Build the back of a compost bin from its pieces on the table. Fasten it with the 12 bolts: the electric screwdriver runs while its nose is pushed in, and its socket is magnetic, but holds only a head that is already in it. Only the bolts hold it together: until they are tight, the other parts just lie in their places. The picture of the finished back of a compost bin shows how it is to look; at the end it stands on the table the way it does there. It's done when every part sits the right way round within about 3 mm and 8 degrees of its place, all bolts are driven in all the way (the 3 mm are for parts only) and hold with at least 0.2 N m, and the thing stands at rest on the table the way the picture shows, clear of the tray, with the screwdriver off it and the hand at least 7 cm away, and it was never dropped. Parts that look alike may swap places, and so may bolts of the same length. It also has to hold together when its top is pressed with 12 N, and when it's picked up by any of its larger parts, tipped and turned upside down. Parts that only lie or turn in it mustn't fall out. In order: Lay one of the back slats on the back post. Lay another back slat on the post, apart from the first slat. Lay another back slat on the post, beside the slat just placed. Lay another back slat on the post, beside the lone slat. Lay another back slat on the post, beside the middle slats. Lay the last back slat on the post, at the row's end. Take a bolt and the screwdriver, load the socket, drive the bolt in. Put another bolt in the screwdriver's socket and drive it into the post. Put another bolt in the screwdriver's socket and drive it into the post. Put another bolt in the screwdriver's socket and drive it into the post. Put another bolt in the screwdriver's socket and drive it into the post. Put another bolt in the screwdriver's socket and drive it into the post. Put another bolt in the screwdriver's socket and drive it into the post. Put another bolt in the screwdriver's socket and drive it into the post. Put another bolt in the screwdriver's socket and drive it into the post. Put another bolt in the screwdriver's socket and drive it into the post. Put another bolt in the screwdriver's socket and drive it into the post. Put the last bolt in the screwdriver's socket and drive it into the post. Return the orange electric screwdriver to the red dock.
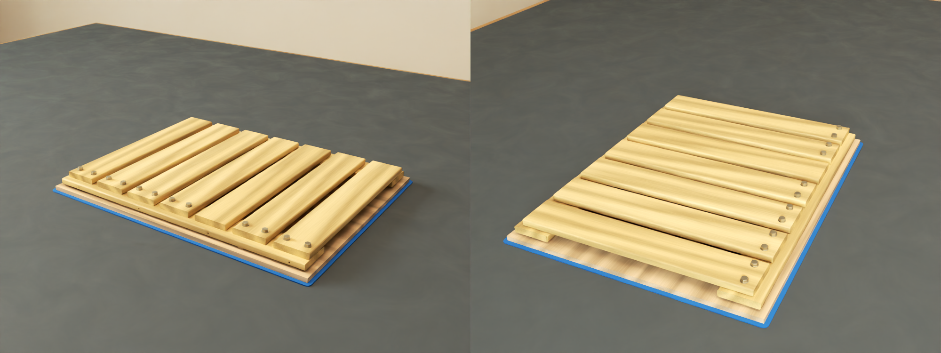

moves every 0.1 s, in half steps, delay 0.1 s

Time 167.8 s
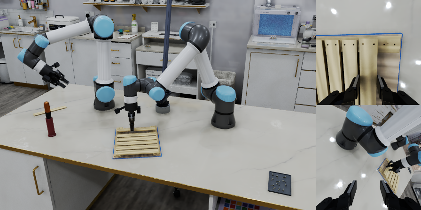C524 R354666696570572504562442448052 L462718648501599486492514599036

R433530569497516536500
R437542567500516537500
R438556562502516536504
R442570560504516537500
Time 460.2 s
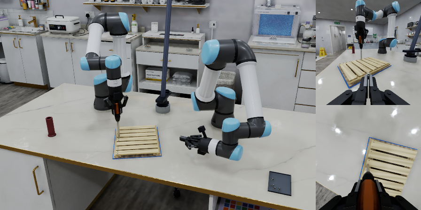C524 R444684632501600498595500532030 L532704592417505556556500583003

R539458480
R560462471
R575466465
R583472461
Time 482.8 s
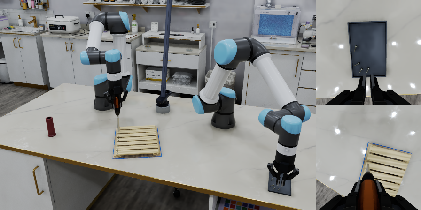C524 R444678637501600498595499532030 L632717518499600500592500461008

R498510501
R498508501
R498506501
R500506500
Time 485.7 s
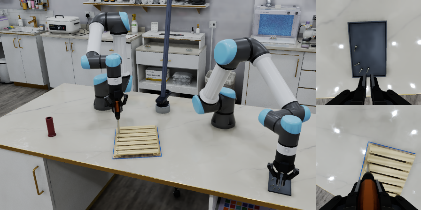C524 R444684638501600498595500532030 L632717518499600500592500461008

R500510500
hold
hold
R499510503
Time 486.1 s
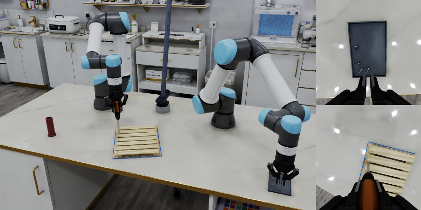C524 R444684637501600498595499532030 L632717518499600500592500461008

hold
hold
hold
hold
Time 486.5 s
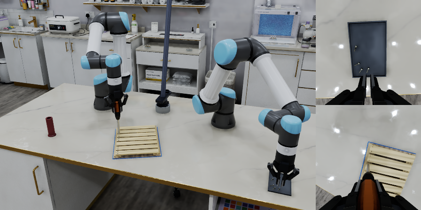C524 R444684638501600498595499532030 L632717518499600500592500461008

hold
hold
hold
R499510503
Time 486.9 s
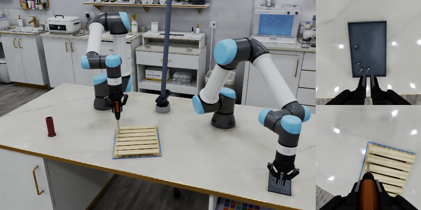C524 R444684638501600498595499532030 L632717518499600500592500461008

hold
hold
hold
R498510501
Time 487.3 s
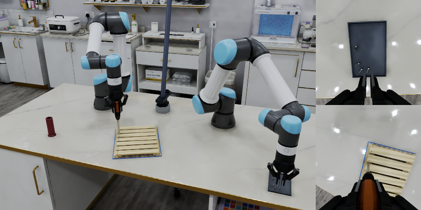C524 R444685638501600498595499532030 L632717518499600500592500461008

hold
hold
hold
hold
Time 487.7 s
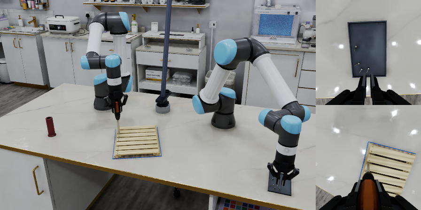C524 R443685638502600498595499532030 L632717518499600500592500461008

R501510502
hold
hold
hold
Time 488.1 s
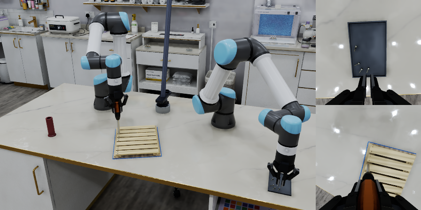C524 R444685638501600498595499532030 L632717518499600500592500461008

hold
hold
hold
hold
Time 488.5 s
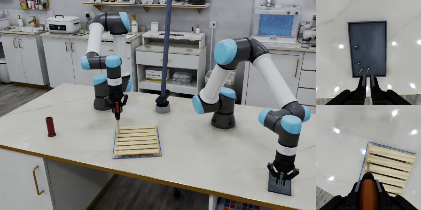C524 R444685638501600498595499532030 L632717518499600500592500461008

R501510502
hold
hold
hold
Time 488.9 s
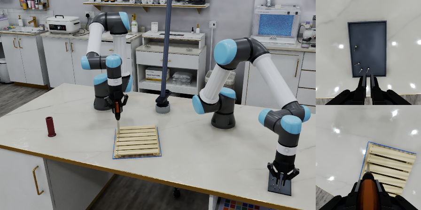C524 R444685638501600498595500532030 L632717518499600500592500461008

hold
hold
R498510501
hold
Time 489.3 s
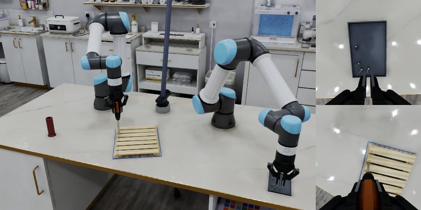C524 R444685638501600498595500532030 L632717518499600500592500461008

hold
hold
hold
R499510503
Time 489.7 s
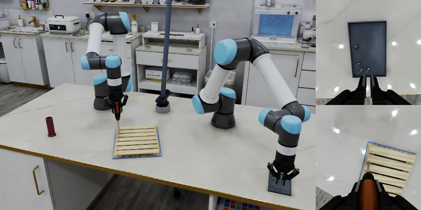C524 R444685638501600498595499532030 L632717518499600500592500461008

hold
R501512502
hold
hold
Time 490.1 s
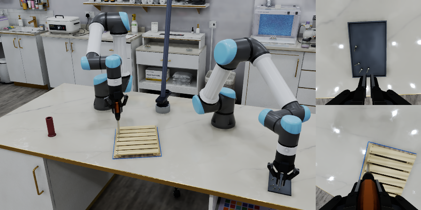C524 R444685638501600498595500532030 L632717518499600500592500461008

R499512503
hold
hold
hold
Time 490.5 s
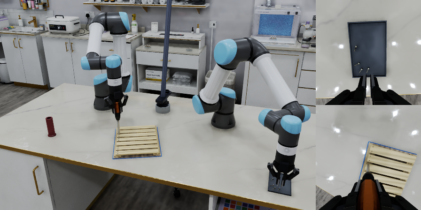C524 R444685638501600498595500532030 L632717518499600500592500461008

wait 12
R499510503
R499506503
R501500502
R500486500
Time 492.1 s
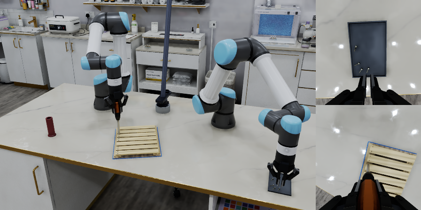C524 R444685638501600498595499532030 L632717518499600500592500461008

R507474496
R520462491
R539456480
R559460467
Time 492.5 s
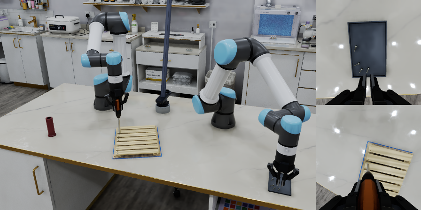C524 R447679636501600498595500532030 L632717518499600500592500461008

R576466460
R585468455
R587468451
R591470450
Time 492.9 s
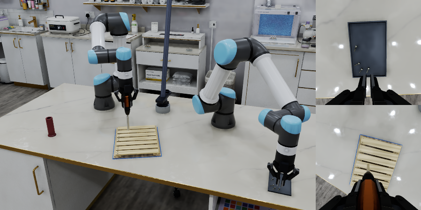C524 R464671627501600498595500532030 L632717518500600500592500461008

R590472452
R588472453
R587474454
R590474452
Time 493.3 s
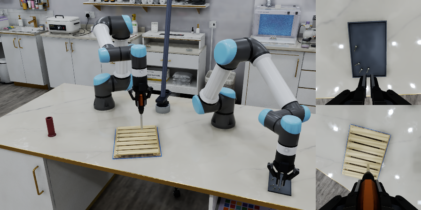C524 R483665617501600498595500532030 L632717518500600500592500461008

R588476453
R589476455
R590476457
R594474455
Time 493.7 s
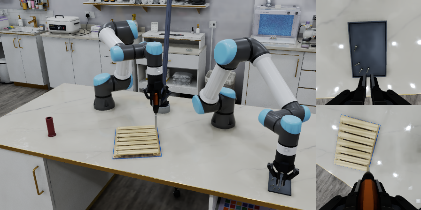C524 R503660607501600498595500532030 L632717518500600500592500461008

R590476452
R583482456
R573492462
R556500469
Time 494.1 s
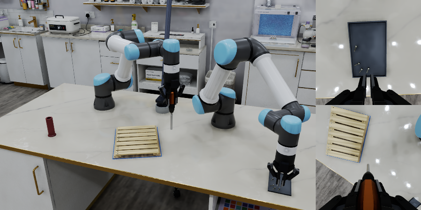C524 R522656598501600498595500532030 L632717518500600500592500461008

R541508479
R521508488
R510506492
hold
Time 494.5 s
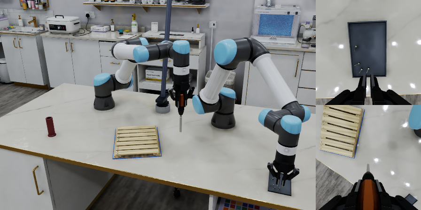C524 R530657593501600498595500532030 L632717518500600500592500461008

hold
hold
R500498500
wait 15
L500498500
L500492500
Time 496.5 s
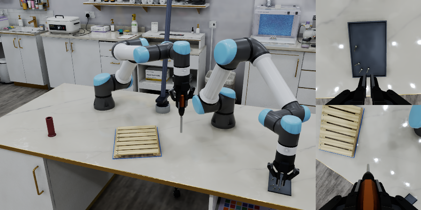C524 R530657593501600498595499532030 L632717518499600500592500461008

L501486502500506500500
L504480507500516500500
L506482510500526500504
L510488513500534500500
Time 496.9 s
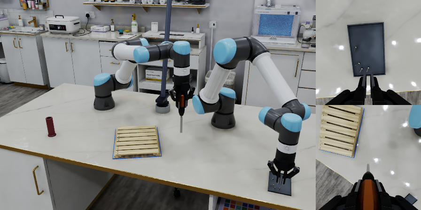C524 R530657593501600498595499532030 L633713519500600499589500454009

L510498513500534500500
L508508510500528500500
L505516509500520500500
L501516506
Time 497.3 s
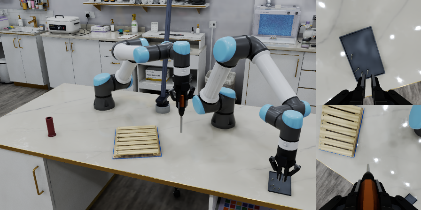C524 R530657593501600498595499532030 L634714522499600499576500435012

L498510501500502500500
hold
hold
hold
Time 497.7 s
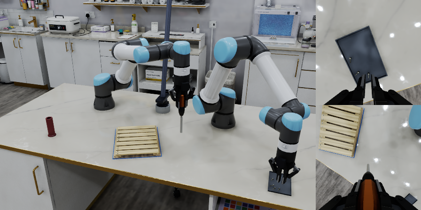C524 R530657593501600498595499532030 L634716522499600499574500433012

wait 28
L503502501
L503508501
L500516500500498500500
L500524500
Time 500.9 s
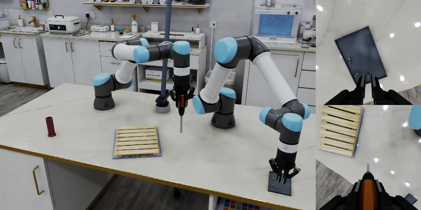C524 R530657593501600498595499532030 L635717522499600499575500433012

L500528500500498500500
L500524500
L500514500
L501508502
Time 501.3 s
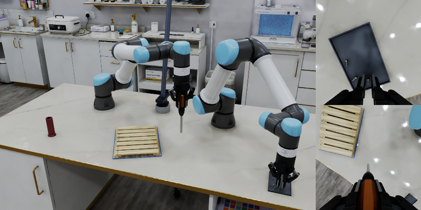C524 R530657593501600498595499532030 L635722522499600500575500434012

L501506502
L500506500
hold
L500504500
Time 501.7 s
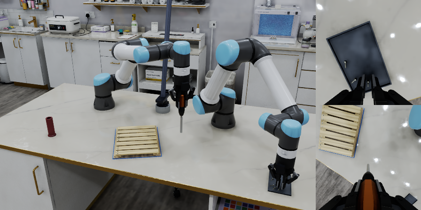C524 R530657593501600498595499532030 L635723522499600499575500434012

hold
hold
hold
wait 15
L500500500500500500488
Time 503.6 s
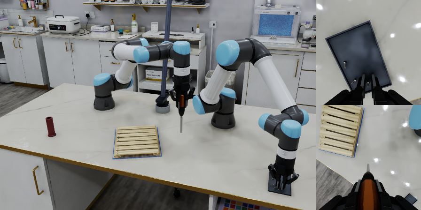C524 R530657593501600498595499532030 L635724522499600499575500434012

hold
hold
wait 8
L500498500
L500494500
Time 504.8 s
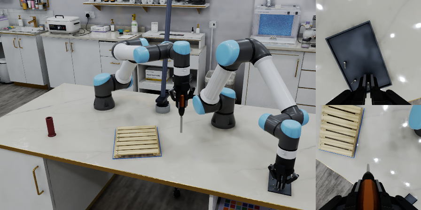C524 R530657593501600498595499532030 L635724522499600499575500434007

L500480500
L500466500
L502452503500496500500
L506448510502490499500
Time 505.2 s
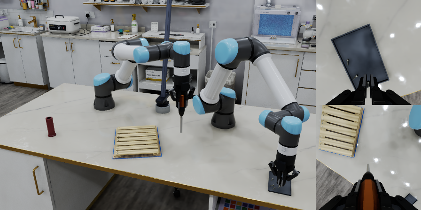C524 R530657593501600498595499532030 L635717523499600499576500435007

L518462524500480500500
L529482539500468500500
L535508547501462502500
L534526545502464499500
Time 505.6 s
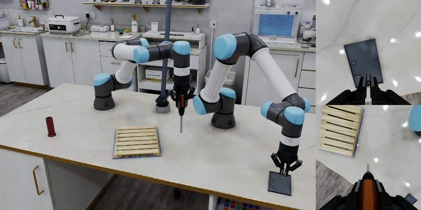C524 R530657593501600498595499532030 L640712530499600499588500453007

L526538534502474499500
L514540517500486500500
L506536506500494500500
L500526500
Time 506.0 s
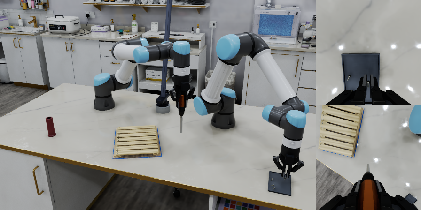C524 R530657593501600498595499532030 L644721535499600500594501465007

L498516501
L498510501
L500504500
hold
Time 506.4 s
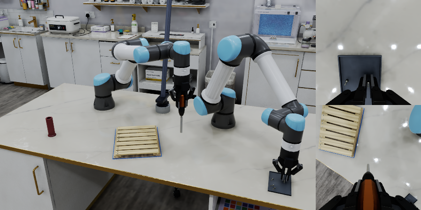C524 R530657593501600498595499532030 L644723535500600500594500465007

L502502499
hold
L499500498
hold
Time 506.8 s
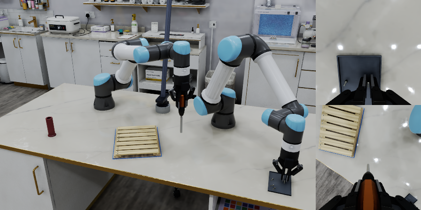C524 R530657593501600498595499532030 L644723535500600500594500465007

hold
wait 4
L500500500500500500514
L500500500500500500506
hold
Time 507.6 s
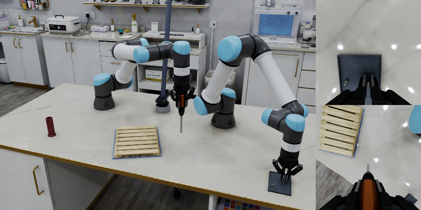C524 R530657593501600498595499532030 L644723535500600500594500465022

hold
hold
L500498500
L500496500
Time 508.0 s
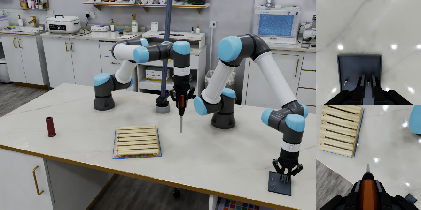C524 R530657593501600498595499532030 L644723535500600500594500465013

L499490498
L498486497
L496482493
L493482488500500500497
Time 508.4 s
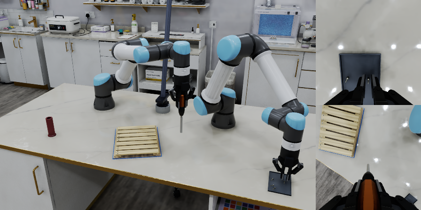C524 R530657593501600498595499532030 L643721534500600500594500465013

L493482483
L493484483
L495490487
L497494490
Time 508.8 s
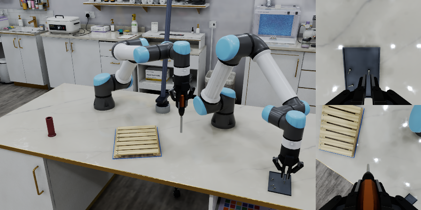C524 R530657593501600498595499532030 L642717531500600499594500465009

hold
hold
L500500500
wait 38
L500506500
R500494500 L502512499
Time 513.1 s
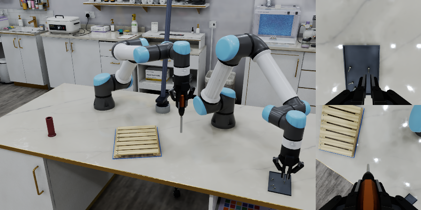C524 R530657593501600498595499532030 L642717530500600499594500465009

L502520499
R498498501 L501524497
R498502501 L499522498
R500504500 L500516500
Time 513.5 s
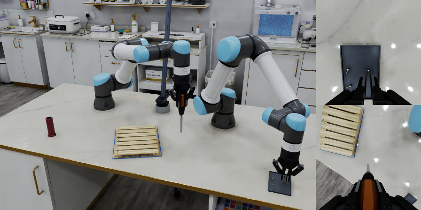C524 R530657593501600498595499532030 L642722530500600500594500465009

L500510500
L500508500
L500506500
L500506500
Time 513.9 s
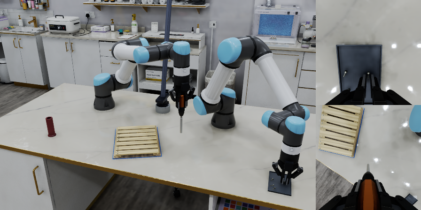C524 R530658593501600498595499532030 L642724530500600499594500465009

hold
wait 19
L502504499
L504504500
L505504502
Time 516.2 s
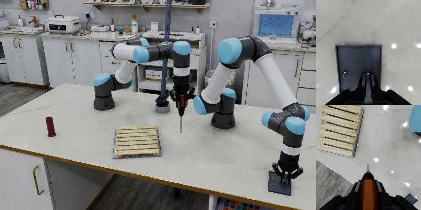C524 R530658593501600498595499532030 L642724530500600499594500465009

hold
L503502505
hold
L502504503
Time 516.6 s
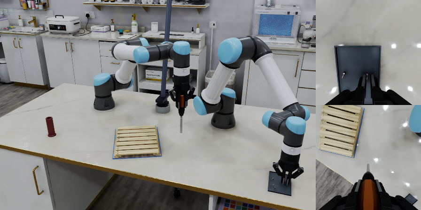C524 R530658593501600498595499532030 L643724530500600499594500465009

hold
L501504502
L501504502500500500495
hold
L501504502500500500494
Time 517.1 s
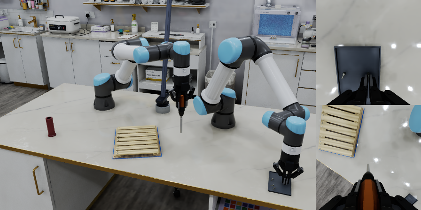C524 R530658593501600498595499532030 L643724530500600499594500465003

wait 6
L500502500
L498496501
L498484501
L498468501
L490458506505498504500
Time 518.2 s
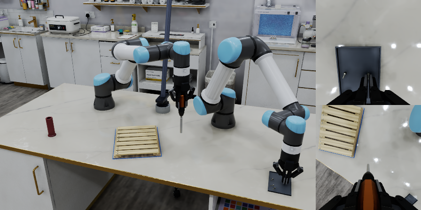C524 R530658593501600498595499532030 L643722531500600499594500465003

L476456514508494510500
L453466526514490517500
L432476538521488525500
L418486546527486528500
